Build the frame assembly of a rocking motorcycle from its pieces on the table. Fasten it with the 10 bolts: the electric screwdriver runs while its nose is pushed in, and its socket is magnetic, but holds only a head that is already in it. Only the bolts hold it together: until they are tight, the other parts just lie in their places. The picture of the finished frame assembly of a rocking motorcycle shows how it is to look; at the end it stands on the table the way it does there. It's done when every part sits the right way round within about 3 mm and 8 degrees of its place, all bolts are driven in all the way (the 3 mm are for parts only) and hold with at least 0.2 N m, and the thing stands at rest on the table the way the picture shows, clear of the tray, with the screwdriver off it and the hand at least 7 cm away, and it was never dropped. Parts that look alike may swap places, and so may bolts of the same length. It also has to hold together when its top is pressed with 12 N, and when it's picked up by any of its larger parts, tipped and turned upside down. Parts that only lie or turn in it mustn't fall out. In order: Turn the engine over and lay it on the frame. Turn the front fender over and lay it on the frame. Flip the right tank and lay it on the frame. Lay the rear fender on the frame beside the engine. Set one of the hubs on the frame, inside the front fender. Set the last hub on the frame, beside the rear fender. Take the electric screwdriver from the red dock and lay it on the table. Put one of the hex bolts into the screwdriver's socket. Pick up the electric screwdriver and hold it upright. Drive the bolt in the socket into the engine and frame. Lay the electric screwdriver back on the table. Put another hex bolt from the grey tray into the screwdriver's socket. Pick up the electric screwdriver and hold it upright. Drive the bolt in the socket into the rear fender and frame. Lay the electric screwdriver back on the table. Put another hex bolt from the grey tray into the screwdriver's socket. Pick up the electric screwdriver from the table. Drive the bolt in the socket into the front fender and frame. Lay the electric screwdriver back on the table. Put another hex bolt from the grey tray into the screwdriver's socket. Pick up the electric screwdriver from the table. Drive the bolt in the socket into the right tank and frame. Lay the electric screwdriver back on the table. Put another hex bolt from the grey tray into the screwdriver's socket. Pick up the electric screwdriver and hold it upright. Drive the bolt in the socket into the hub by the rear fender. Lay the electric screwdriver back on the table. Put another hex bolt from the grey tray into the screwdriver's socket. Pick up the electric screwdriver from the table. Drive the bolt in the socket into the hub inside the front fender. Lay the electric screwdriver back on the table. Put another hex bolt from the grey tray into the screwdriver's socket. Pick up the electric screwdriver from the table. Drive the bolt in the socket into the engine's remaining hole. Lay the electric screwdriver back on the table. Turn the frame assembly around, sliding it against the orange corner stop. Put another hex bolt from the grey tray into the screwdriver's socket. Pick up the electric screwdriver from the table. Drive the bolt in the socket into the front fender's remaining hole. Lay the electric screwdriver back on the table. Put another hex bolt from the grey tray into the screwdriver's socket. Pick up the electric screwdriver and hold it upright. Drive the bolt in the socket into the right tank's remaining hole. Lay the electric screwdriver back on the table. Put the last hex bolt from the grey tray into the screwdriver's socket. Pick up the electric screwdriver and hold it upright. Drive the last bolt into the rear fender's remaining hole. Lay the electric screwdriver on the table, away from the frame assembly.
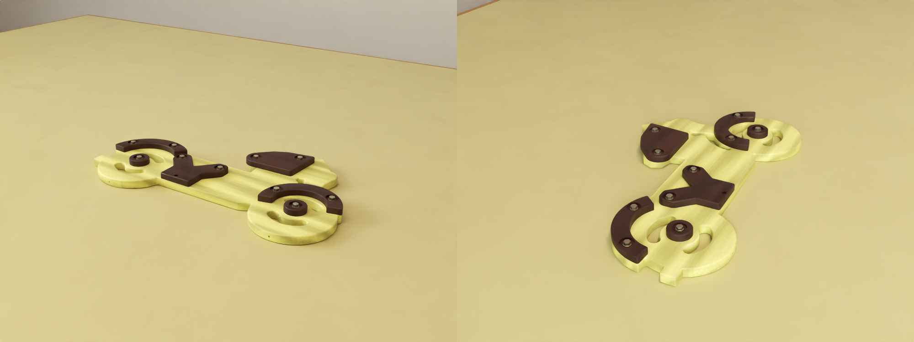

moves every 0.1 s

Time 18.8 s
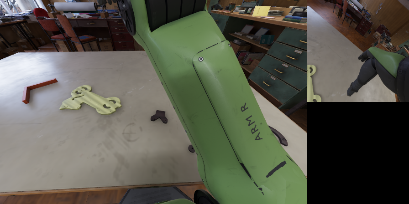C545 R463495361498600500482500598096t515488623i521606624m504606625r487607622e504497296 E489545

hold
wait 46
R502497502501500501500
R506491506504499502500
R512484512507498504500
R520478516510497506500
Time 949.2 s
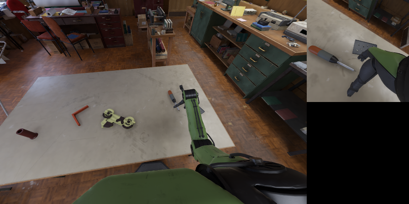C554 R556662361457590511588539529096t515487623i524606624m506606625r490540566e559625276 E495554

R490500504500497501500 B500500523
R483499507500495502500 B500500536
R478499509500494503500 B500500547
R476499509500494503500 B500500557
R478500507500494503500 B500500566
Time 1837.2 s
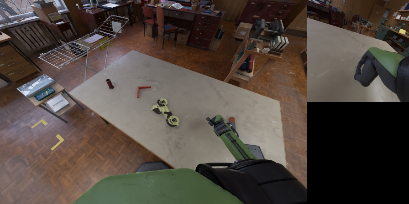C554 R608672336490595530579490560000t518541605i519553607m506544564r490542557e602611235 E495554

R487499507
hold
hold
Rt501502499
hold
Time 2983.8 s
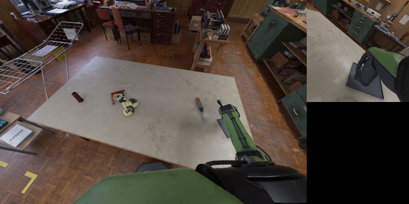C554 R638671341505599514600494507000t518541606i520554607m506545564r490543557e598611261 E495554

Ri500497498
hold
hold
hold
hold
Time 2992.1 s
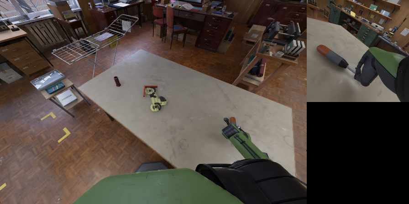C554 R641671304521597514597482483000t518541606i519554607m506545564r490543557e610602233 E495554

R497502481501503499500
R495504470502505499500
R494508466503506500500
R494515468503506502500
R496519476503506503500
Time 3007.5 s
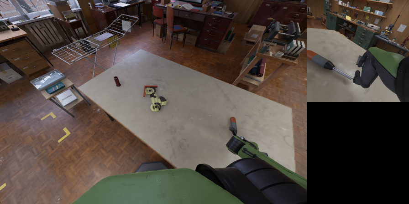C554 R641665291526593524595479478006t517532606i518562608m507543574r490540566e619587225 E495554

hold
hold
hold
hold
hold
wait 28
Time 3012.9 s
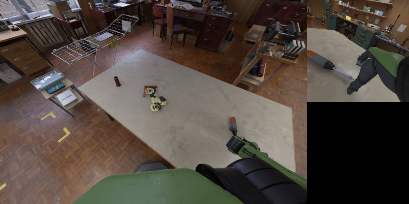C554 R641665291526593524595479478093t516491624i521601626m505597626r490540566e619587225 E495554

hold
hold
hold
hold
hold
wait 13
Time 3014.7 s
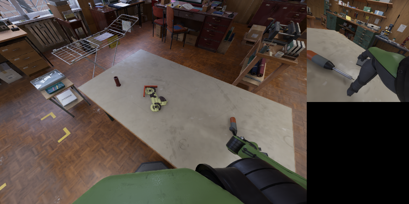C554 R641665291526593524595479478096t515488623i523606624m506606625r490540566e619587225 E495554

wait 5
Rt500505501i500498500m500498500
R505499506499501499500t500514501i500490501m500490500
R514498514498502497500t500515501i500485501m500488500
R523498523497504496500t500513500i500486500m500488500
R529497530496507497500t500512500i500488500m500488500
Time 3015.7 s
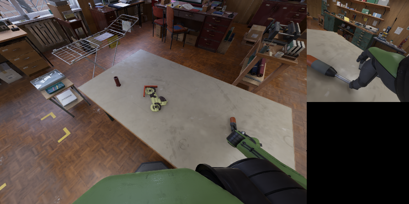C554 R648665298531593520593475475071t515505624i523589625m506593625r490540566e617592229 E495554

R529496535495508498500t499506500i500495500m500488500
R526496536494508501500t500506500i500494500m500495500
R518497536493508505500m500495500
R510498536492508508500t500504500i500498500m500499500
R501502537493506511500t500507500i500497500m500497500r500500497
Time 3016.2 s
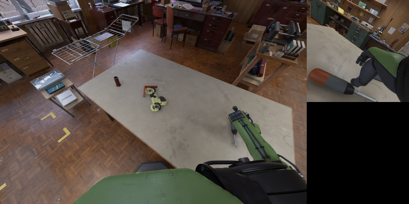C554 R657664316525597504591478464055t515513624i523582625m506583625r490540566e608604250 E495554

R494507538494503514500t500507499i500497500m500497499
R490515532496500514500t500498500i500499500m500498500r500500501
R490522523499499512500
R494525512501499508500
R497521504502499504500
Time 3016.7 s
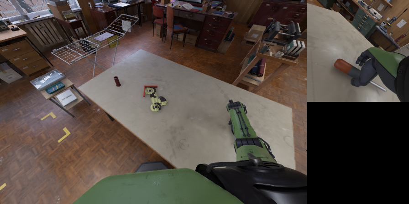C554 R653673328505600499593495464053t515513624i523581625m506581625r490540566e599607272 E495554

R499513500
hold
R500501500
hold
R500500500500500500500
hold
Rt500502500i500498500m500498500
Rt500505500i500495500m500495500
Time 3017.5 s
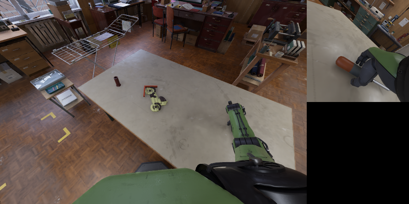C554 R652676329504600500594497465053t515513624i523580625m506581625r490540566e597607273 E495554

hold
R501500500t500504500i500495500m500495500
Rt500504500i500495500m500495500
Rt500504500m500495500
Rt500504500i500495500m500495500
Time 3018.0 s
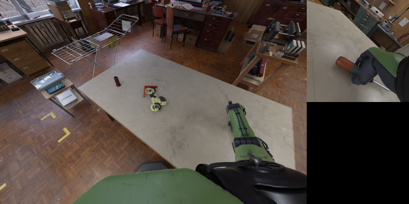C554 R653676329504600500594497465038t515520624i523572625m506572625r490540566e597607273 E495554

Rt500504500i500496500m500495500
Rt500504500i500496500m500501500
Rt500504500i501500500
Rt500507498i500496499m500495498r500500499
Rt501518495i499490498m500489497r500500497
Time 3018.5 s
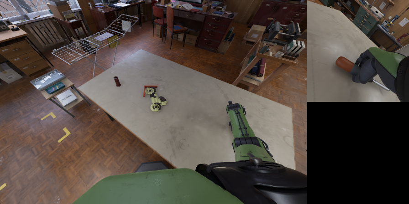C554 R653676329504600500593497465032t515524624i524570625m506571625r490540566e598607273 E495554

Rt502527491i498484496m500484495
Rt503527491r500500497
R499499500t503528491i498484496m499485495r500500497
Ri498485495
Rr500500497
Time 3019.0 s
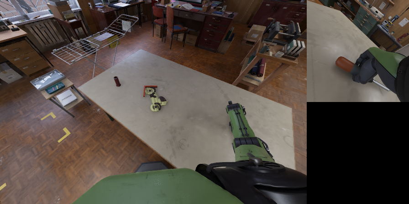C554 R653676328504600500594497465029t515525624i524568625m506569625r490540561e597607273 E495554

hold
Rt503529490r500501497
Rr500501497
hold
Rr500501498
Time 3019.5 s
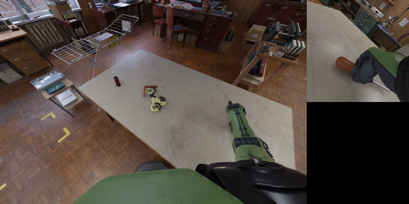C554 R653676328504600500594496465029t515525624i524568625m506569625r490542556e597607273 E495554

hold
Rr500502499
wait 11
Ri498485496
hold
hold
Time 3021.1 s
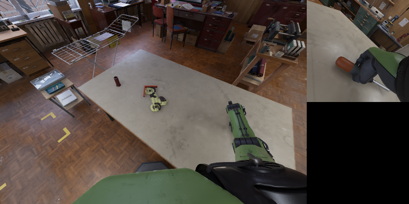C554 R653676328504600500594497465029t515525624i523568625m506569625r490544555e597607273 E495554

hold
hold
hold
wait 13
R501492501500500499500
R504482502499501498500
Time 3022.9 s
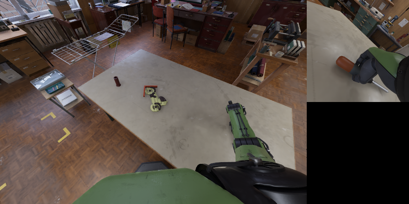C554 R653675328505600500593496465029t516525624i523568625m506568625r490544555e598607272 E495554

R512471508503500496500
R520469514507499494500
R523471519512497493500
R521475523514495493500
R516477524515494493500
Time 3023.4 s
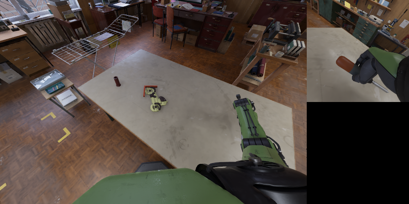C554 R663661338515597517594491468029t516525624i523568625m506568625r490544555e603603271 E495554

R511478525515493494500
R505479525515491494500
R500480523515490495500
R495482521514489495500
R490484518512487496500
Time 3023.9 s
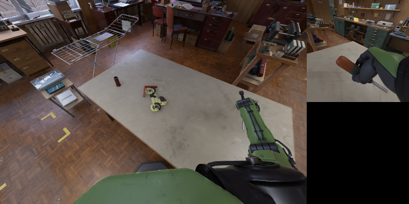C554 R664651351519588545598488482029t516525624i523568625m506568625r490544555e607601266 E495554

R486487514510486496500
R484489510509485496500
R482491507509484497500
R482492505508484498500
R481492502507484498500
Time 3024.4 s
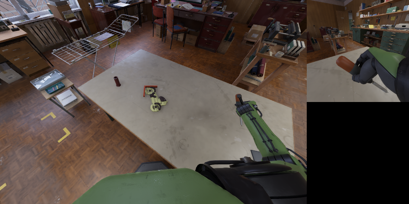C554 R655646356508578562598484507029t515525624i523568625m506568625r490544555e612599255 E495554

R481493501506483499500
R481495499506483500500
R482495498506483501500
R483494497505483503500
R485494496505483504500
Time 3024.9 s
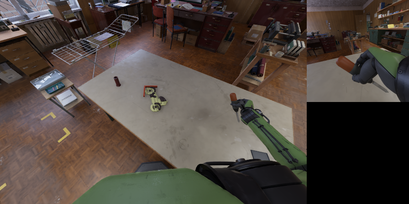C554 R646643355487571569592483535029t515525624i523568625m506568625r490544555e618591246 E495554

R488494495505484506500
R490493494505484507500
R492492494505485509500
R495491494506487510500
R497490494506488512500
